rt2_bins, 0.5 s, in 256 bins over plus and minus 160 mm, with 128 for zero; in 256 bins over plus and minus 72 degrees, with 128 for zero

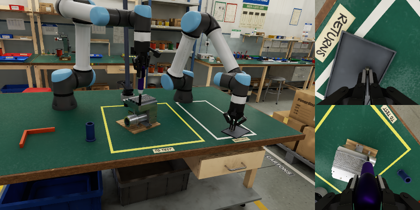R 459 -27 312, 0 1 -100, 71 -71 -1, 34. L 583 479 29, 0 0 -100, -74 -67 0, 3. Camera 1445 -292 544, -88 32 -36, 32 95 7

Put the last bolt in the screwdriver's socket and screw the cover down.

0 117 136 158 154 116 127 252 115 84 168 116 131 107 255
